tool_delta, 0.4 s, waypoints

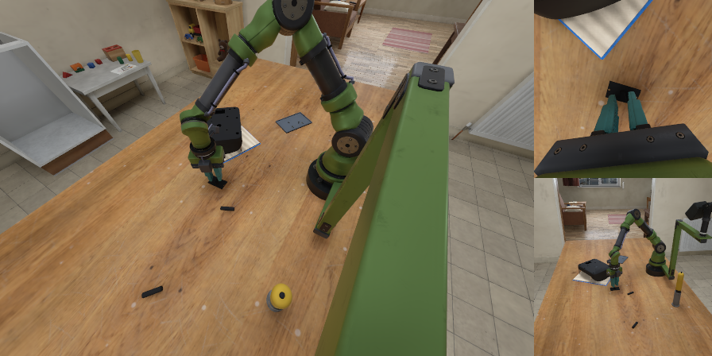R -180 496 367, 0 100 0, 100 0 3, 21. Camera 537, 0 81 59, 100 0 0

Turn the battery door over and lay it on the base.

R500500522500500499500
